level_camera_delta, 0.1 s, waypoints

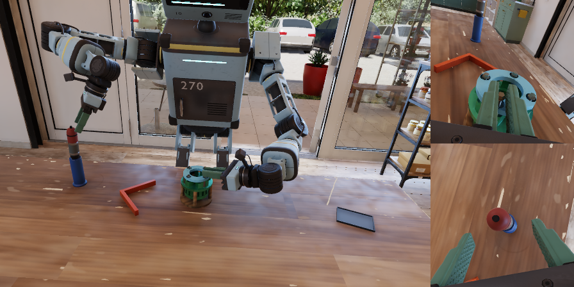R -437 379 873, -45 87 -20, -40 0 91, 72. L 1 482 776, -89 21 42, 42 -3 91, 10. Base. Camera 609, 2 44 90, 100 -5 0

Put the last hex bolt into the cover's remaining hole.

R500499501501500500500 L500506500500498500490 B500500500
